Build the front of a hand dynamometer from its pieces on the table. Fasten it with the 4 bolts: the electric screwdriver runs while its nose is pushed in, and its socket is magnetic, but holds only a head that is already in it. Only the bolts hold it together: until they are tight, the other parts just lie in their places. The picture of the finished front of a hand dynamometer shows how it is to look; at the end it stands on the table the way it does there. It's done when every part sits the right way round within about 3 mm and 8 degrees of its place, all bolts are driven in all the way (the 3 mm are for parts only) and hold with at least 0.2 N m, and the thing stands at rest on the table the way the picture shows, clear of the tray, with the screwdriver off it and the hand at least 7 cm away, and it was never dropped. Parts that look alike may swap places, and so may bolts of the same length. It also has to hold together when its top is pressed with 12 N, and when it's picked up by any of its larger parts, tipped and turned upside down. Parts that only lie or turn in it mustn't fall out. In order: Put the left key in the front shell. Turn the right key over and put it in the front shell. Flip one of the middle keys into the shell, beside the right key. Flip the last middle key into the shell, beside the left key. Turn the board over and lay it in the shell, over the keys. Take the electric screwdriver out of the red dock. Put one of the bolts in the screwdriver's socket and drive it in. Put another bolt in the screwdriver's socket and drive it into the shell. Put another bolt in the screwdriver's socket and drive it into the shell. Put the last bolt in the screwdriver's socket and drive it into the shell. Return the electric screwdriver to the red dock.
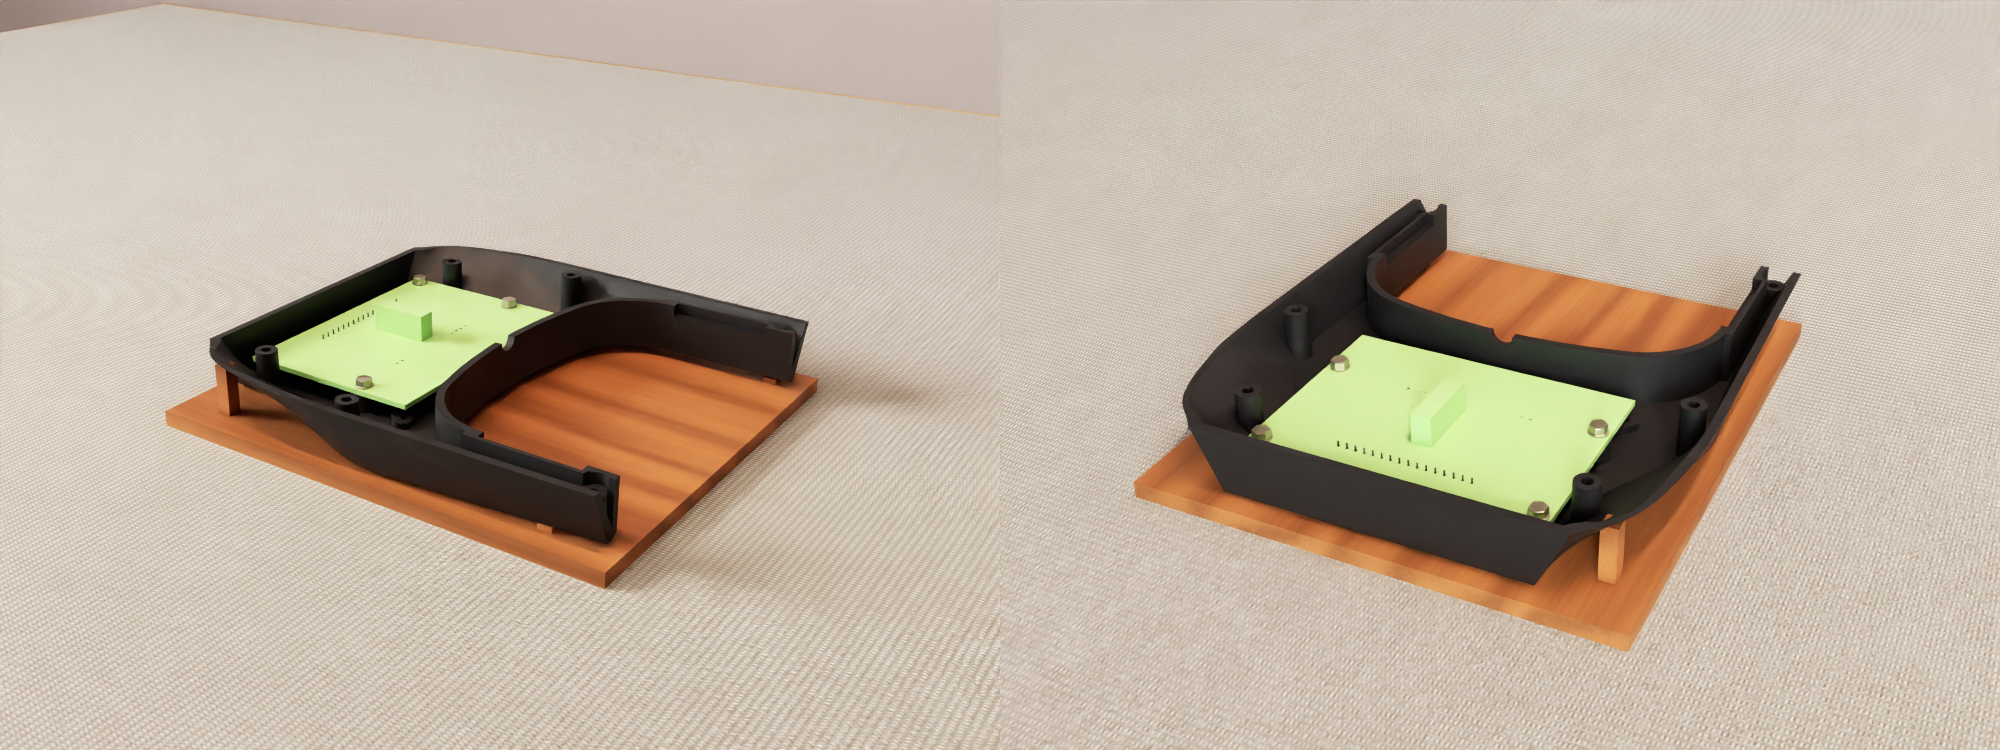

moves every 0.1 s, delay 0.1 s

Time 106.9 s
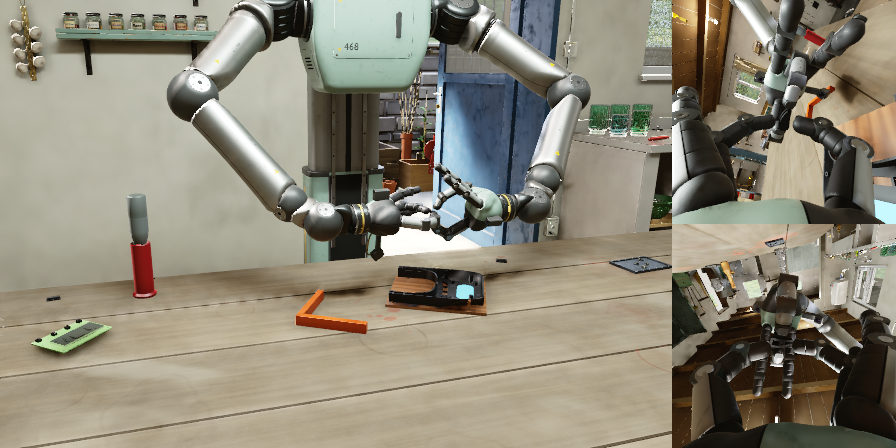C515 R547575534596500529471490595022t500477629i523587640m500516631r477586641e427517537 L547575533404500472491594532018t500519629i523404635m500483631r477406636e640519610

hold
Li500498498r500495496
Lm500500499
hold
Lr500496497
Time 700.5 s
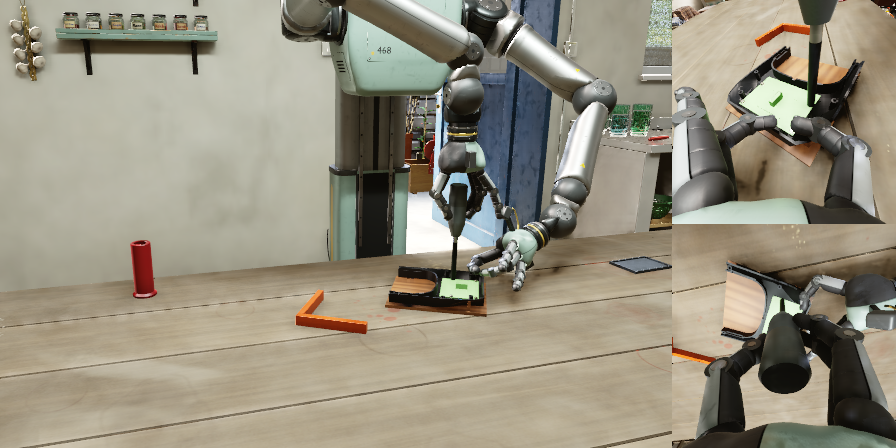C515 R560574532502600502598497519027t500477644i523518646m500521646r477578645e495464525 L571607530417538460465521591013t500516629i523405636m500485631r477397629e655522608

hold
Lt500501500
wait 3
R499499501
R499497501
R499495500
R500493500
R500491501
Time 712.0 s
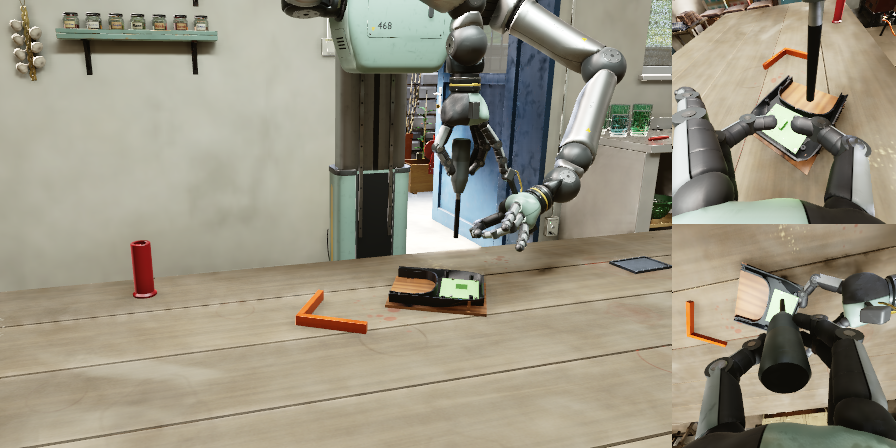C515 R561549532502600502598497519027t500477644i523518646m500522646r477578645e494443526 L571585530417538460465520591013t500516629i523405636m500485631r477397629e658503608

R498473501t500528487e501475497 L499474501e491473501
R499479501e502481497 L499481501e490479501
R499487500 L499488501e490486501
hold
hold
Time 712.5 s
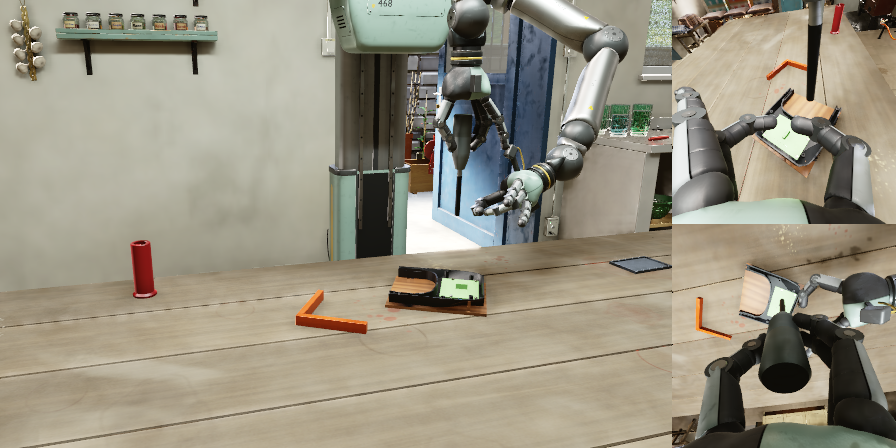C515 R560539532502600502598497519027t500477644i523518646m500522646r477578645e494431526 L571574530417538460465521591013t500516629i523405636m500485631r477397629e658491608

hold
hold
hold
R498498502
hold
hold
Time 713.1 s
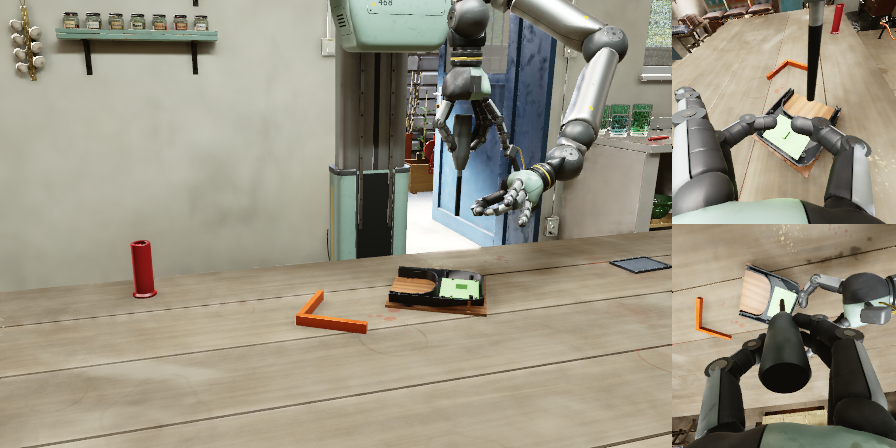C515 R560539532502600502598497519027t500477644i523518646m500522646r477578645e494431526 L571574530417538459465521591013t500516629i523405636m500485631r477397629e658491608

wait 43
R497498501
R491498500 L501499502
R483498500 L503499503
R471499500 L505499505
R460500499 L507498506
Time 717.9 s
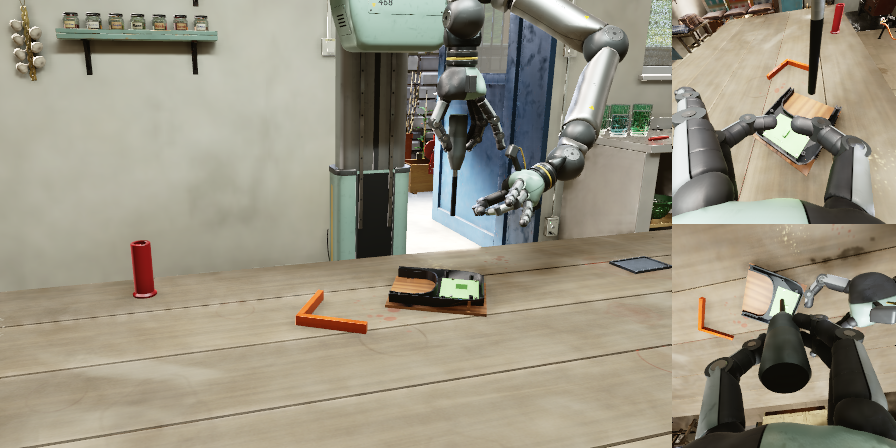C515 R557539532502600502598497519027t500477644i523518646m500522646r477578645e491431525 L572574530417538459465521591013t500516629i523405636m500485631r477397629e658491609

R452500499e458497499 L509498507
R448500499 L509498507
R447500499 L510498507
R447501499e452498507 L511498507
R448501499 L510498508
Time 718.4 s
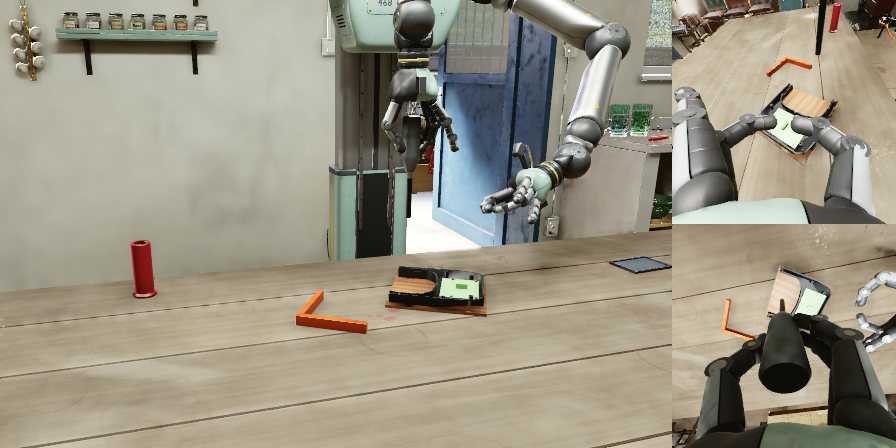C515 R532540531503600502598497519027t500477644i523518646m500522646r477578645e467430525 L577574534417538459465521591013t500516629i523405636m500485631r477397629e661489612

R449500499e448507513 L510498508
R448500499 L511499507
R448501499e448512521 L511499507
R448501499e447517526 L511498507
R447501499 L511498507
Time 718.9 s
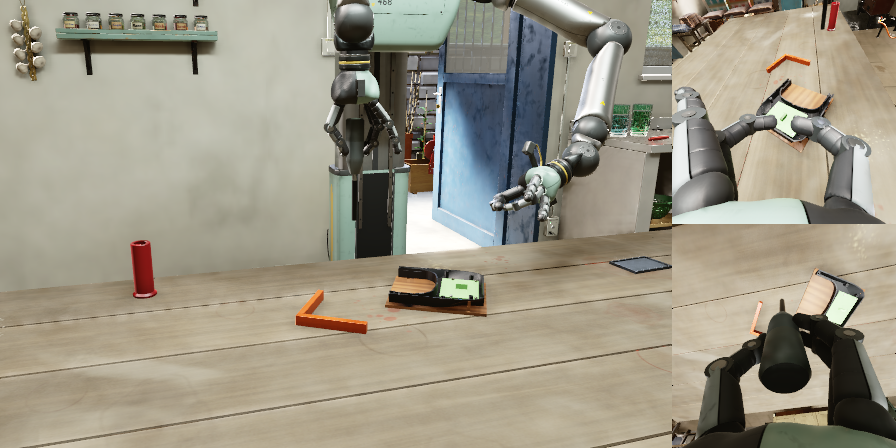C515 R505541530503600502598497519027t500477644i523518646m500522646r477578645e439433534 L583574537417538459465521591013t500516629i523405636m500485631r477397629e663487616

R447500499 L510498507
R449500499 L511498507
R450501499 L511498507
R450501498 L511499507
R450501499 L511499507
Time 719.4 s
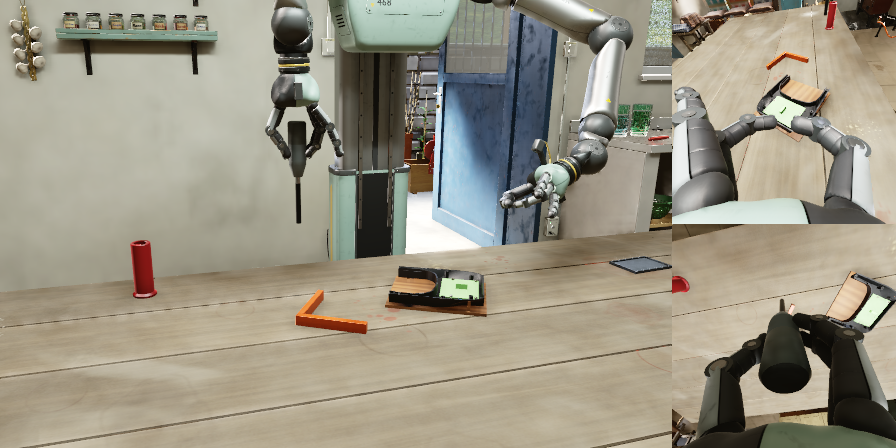C515 R476542528503600502598497519027t500477644i523518646m500522646r477578645e413440553 L589573540417538459465521591013t500516629i523405636m500485631r477397629e666485620

R449501499 L512498507
R448501499 L511498507
R449501499 L511498507
R450501499 L512499507
R450501499 L512499507e503495502
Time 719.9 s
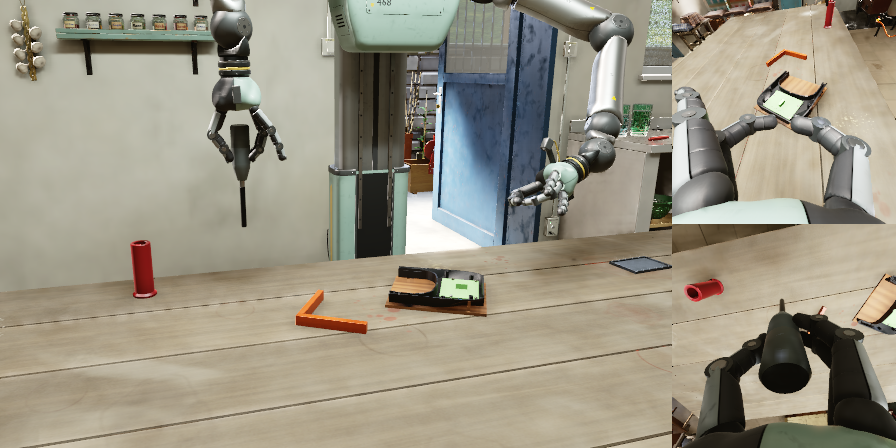C515 R449544527503600502598497519027t500477644i523518646m500522646r477578645e399447575 L595572544417538459465521591013t500516629i523405636m500485631r477397629e668483623

R449501499 L512499507
R449500498 L511498507
R452500499 L511498508
R456500499e497497510 L511498508
R460500500 L512499508
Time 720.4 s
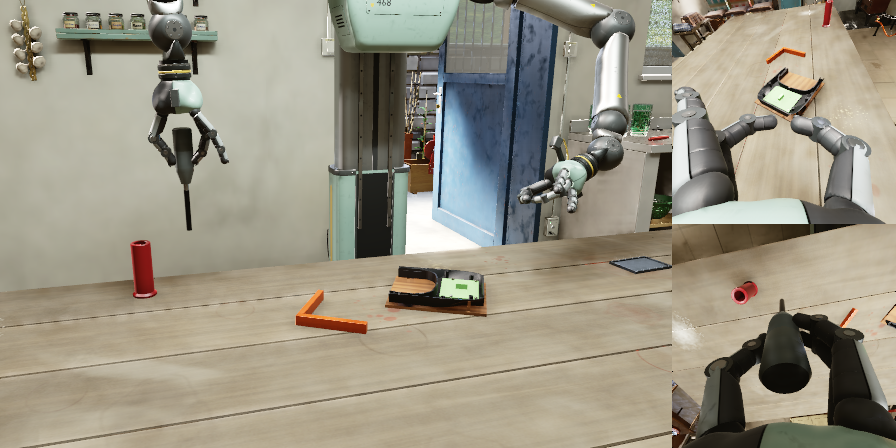C515 R421545526503600502598496519027t500477644i523518646m500522646r477578645e394451589 L601572547417538459465521591013t500516629i523405636m500485631r477397629e670480626

R465501500 L511499507
R468502499 L511499507
R473501499 L510499506
R480500500 L508499505
R487500501 L506499504
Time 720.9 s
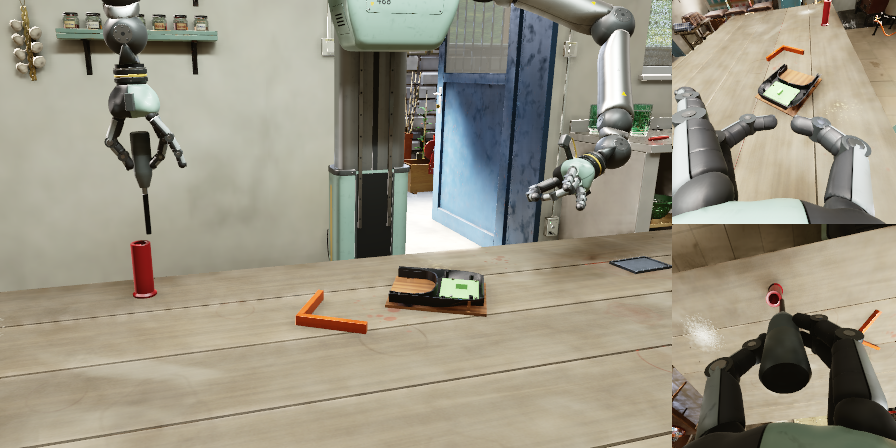C515 R403547525503600502598497519027t500477644i523518646m500521646r477578645e393450592 L606571550417538459465521591013t500516629i523405636m500485631r477397629e671478628

hold
hold
R501497501
hold
hold
hold
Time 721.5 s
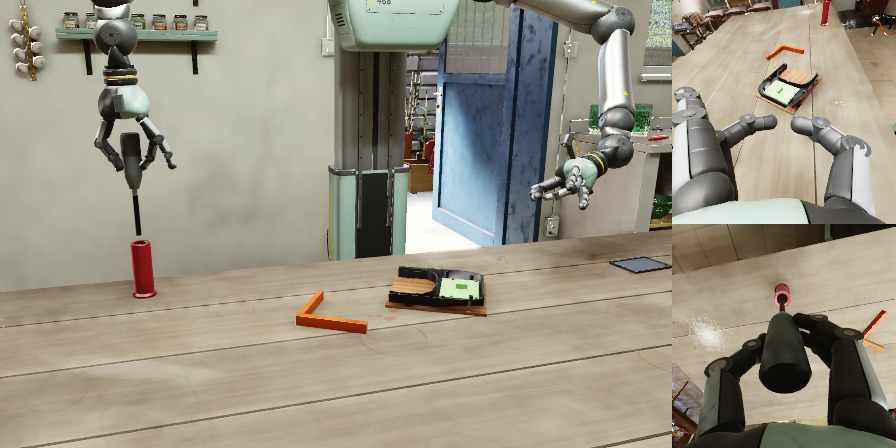C515 R398547524503600502598497519027t500477644i523518646m500522646r477578645e393450592 L608571551417538460465521591013t500516629i523405636m500485631r477397629e671478629

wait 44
R501500501
R501504501
R501511501
R501517501
R501525502
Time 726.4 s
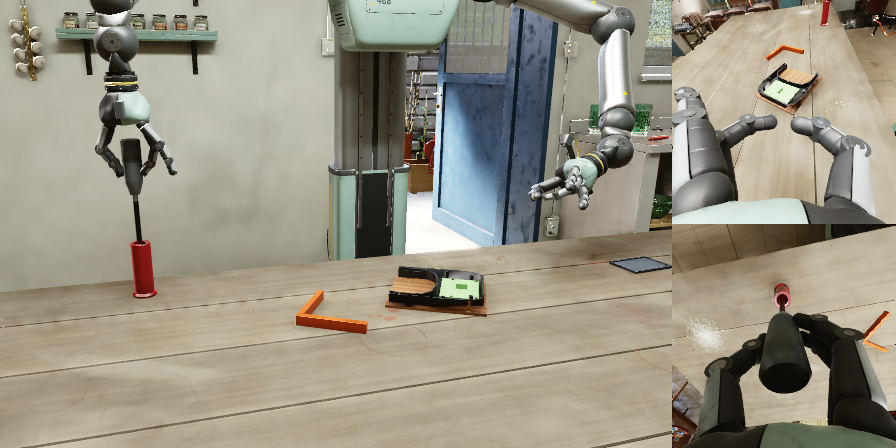C515 R399550524503600502598497519027t500477644i523518646m500522646r477578645e393450591 L608571551417538459465521591013t500516629i523405636m500485631r477397629e671478629

R501530502
R501533502
R501532501
R500528501
R501522502
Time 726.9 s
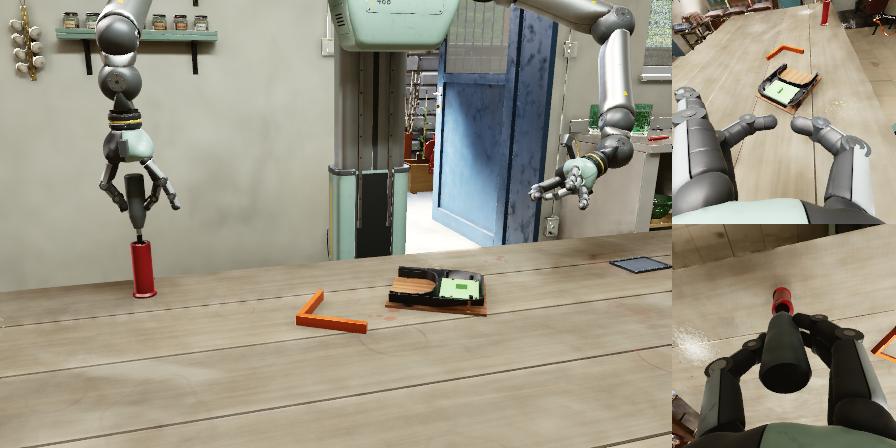C515 R399569524503600502598497519027t500477644i523518646m500522646r477578645e396450582 L607571551417538460465521591013t500516629i523405636m500485631r477397629e671478629

R500515502
R500509502e503505494
R501504501
R501502501
hold
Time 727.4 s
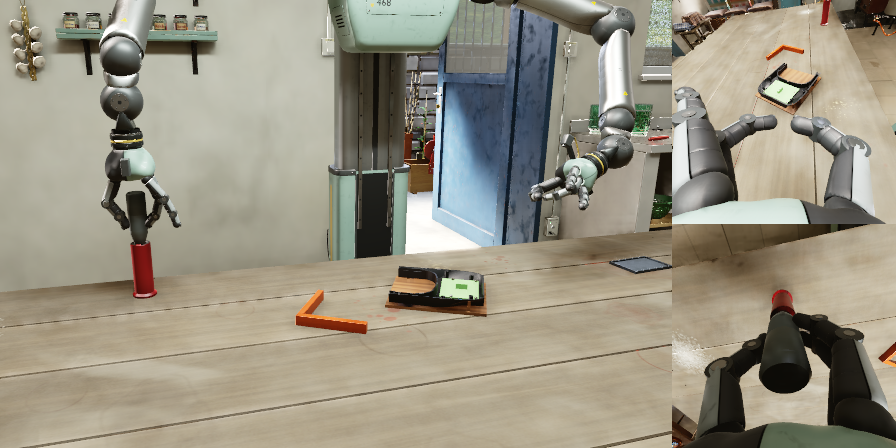C515 R399577524503600502598497519027t500477644i523518646m500522646r477578645e398452577 L608571551417538459465521591013t500516629i523405636m500485631r477397629e671478629

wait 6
R501498501
hold
hold
hold
R501499502t500519493i500485495m500484495
Rt500505499i500496499m500496499
Rt500499500i500501500m500501500
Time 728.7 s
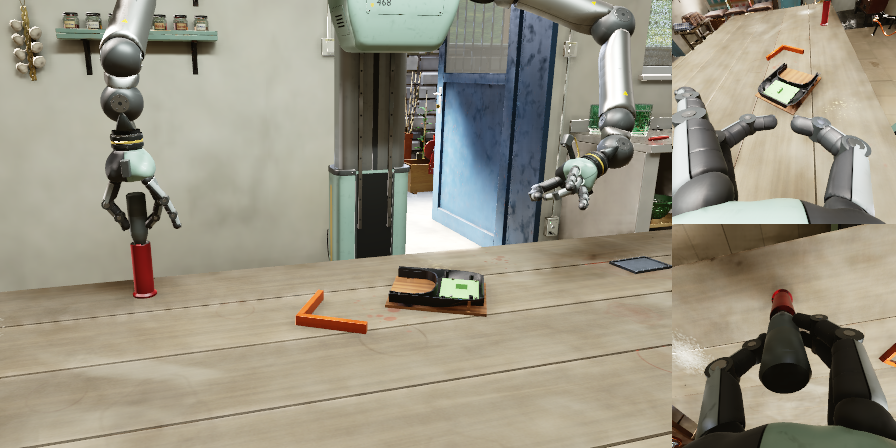C515 R399577524503600502598497519027t500477644i523518646m500522646r477578645e398452577 L608571551417538460465521591013t500516629i523405636m500485631r477397629e671478629

hold
Rt500500499i500500499
R500498501t500500499i500500499m500500499
Rt500497499i500503499m500503499
Rt500492500i500510500m500507500r500510495
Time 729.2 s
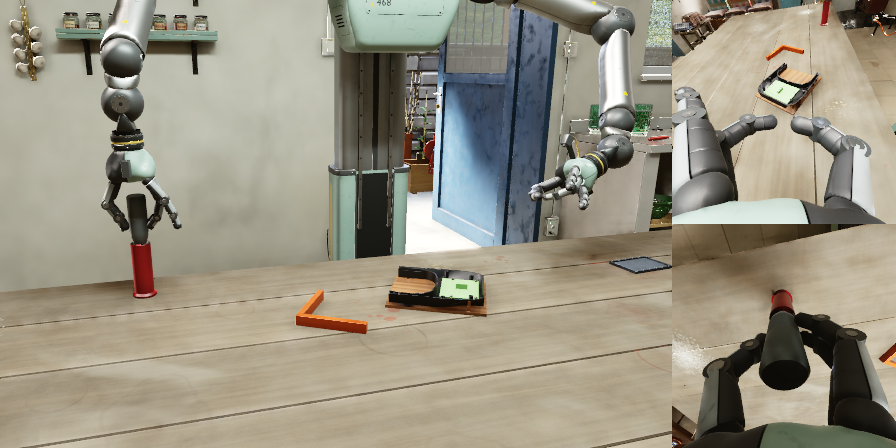C515 R399577525503600502598497519032t500475645i523521647m500524647r477578645e398452577 L608571551417538460465521591013t500516629i523405636m500485631r477397629e671478629

Rt500487500i500516500m500511500r500514492
Rm500510500r500514492
Rt500493500i500508500r500513491
Rm500503500r500510493
Rr500508494
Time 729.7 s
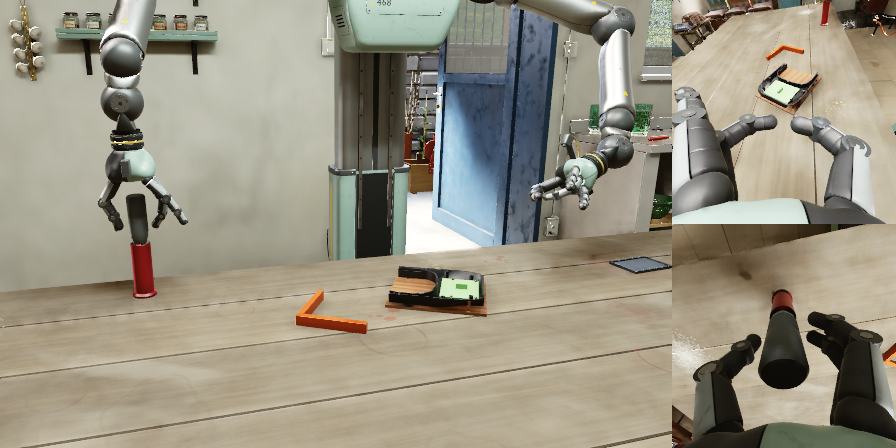C515 R399577525503600502598497519053t500464644i523535646m500534646r477591638e398452577 L608571551417538459465521591013t500516629i523405636m500485631r477397629e671478629

Rr500506496
Rr500504497
hold
R501498501r500501499
R500496501
R500493501
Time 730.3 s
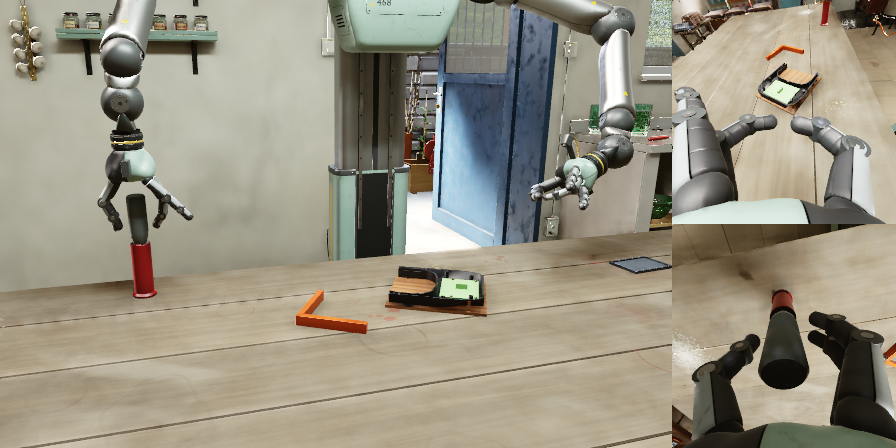C515 R399577525503600502598497519056t500462644i523536646m500536646r477602629e398452577 L608571551417538460465521591013t500516629i523405636m500485631r477397629e671478629

R501486501
R501478501
R501472501
R501469501
R500469501
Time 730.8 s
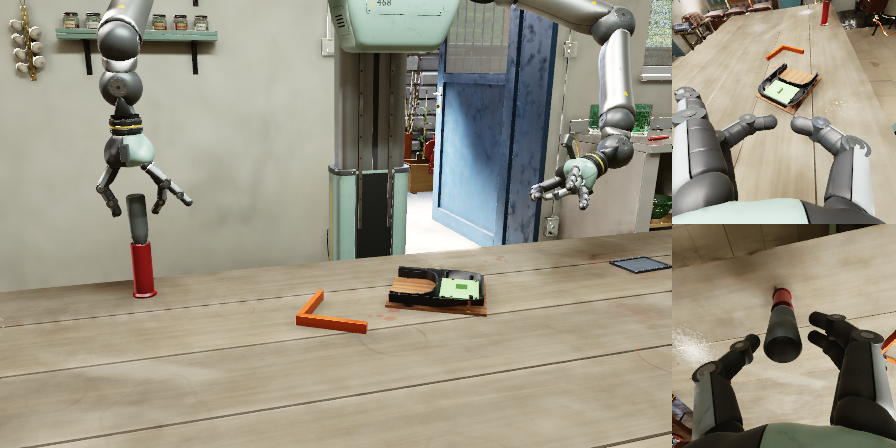C515 R399568525503600502598497519056t500462644i523536646m500536646r477603629e396451583 L608571551417538460465521591013t500516629i523405636m500485631r477397629e671478629

R500473500
R500480501
R500486501
R500493501
hold
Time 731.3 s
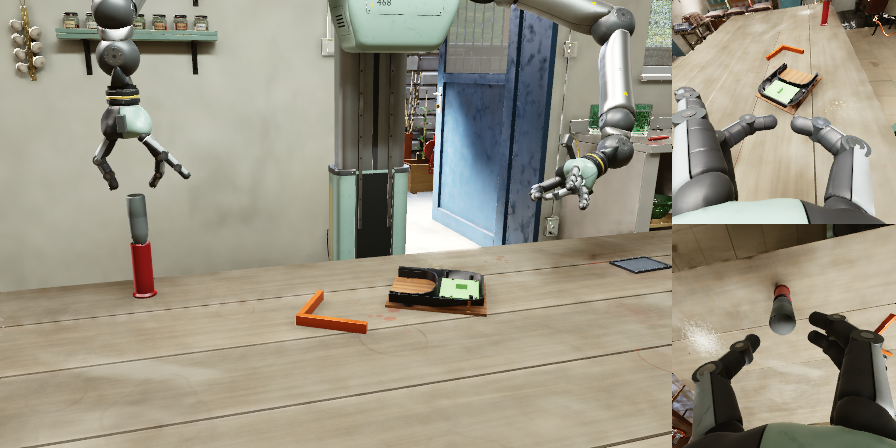C515 R399556525503600502598497519056t500462644i523536646m500536646r477603629e394450589 L608571551417538459465521591013t500516629i523405636m500485631r477397629e671478629

hold
hold
hold
hold
hold
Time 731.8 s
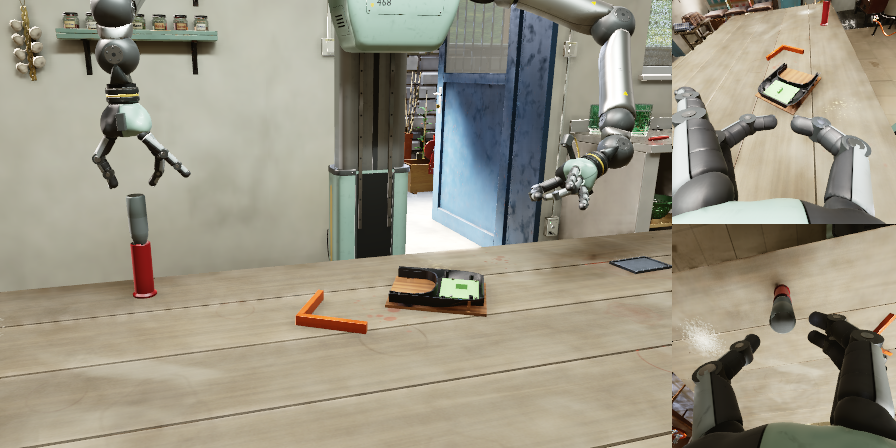C515 R399556524503600502598497519056t500462644i523536646m500536646r477603629e394450589 L608571551417538460465521591013t500516629i523405636m500485631r477397629e671478629

hold
hold
hold
hold
hold
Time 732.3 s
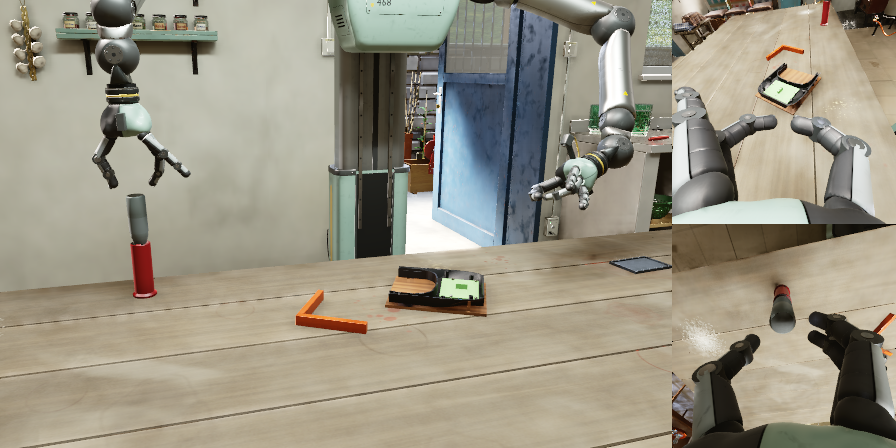C515 R399556524503600502598497519056t500462644i523536646m500536646r477603629e394450589 L608571551417538459465521591013t500516629i523405636m500485631r477397629e671478629

done
